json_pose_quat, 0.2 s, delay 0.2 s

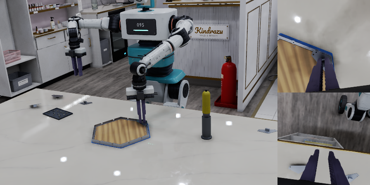R 328 -370 130, 0 0 -100, 0 100 0, 26. L 614 237 29, 0 1 -100, -53 85 0, 7. Base. Camera 1940 1020 721, -81 -48 -34, -49 87 -7
{"right": {"position": [0.328, -0.370, 0.130], "rotation": [0.000, -0.001, -1.000, 0.000], "gripper": 0.026}, "left": {"position": [0.614, 0.237, 0.029], "rotation": [0.002, -0.278, 0.961, 0.003], "gripper": 0.007}, "base": [0.000, 0.000, 0.000]}

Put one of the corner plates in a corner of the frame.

{"left": {"position": [0.612, 0.238, 0.025], "rotation": [0.002, -0.278, 0.961, 0.002], "gripper": 0.000}}
